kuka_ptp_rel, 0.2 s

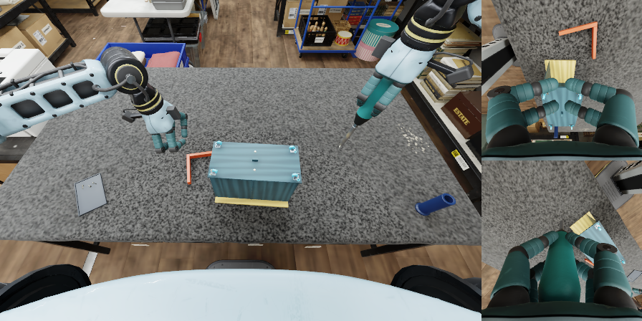R joints 97 63 -77 104 -82 107 88, 454 -289 1157, 2 0 -100, -71 71 -1, 9, tips 21 -12 129, 19 13 129, -19 7 128, -19 -9 128. L joints 87 55 -90 109 -85 79 49, 451 170 1022, -1 -21 -98, 100 -7 0, 7, tips 19 12 109, 19 -12 109, -19 -11 110, -19 12 109. Torso joints 769. Base. Head 0 58. Camera 123 -2 1454, 53 0 -85, 0 -100 0

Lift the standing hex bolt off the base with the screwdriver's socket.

R: PTP_REL {A1 0.28, A2 -1.02, A3 -0.03, A4 0.15, A5 0.06, A6 0.30, A7 1.16}
R: GRIP(0.0)
L: PTP_REL {A1 -0.23, A2 1.07, A3 0.05, A4 0.09, A5 0.22, A6 -0.27, A7 -1.03}
L: GRIP(7.4)
SET_base({forward -0.1, left 23.0, turn_left -0.04})
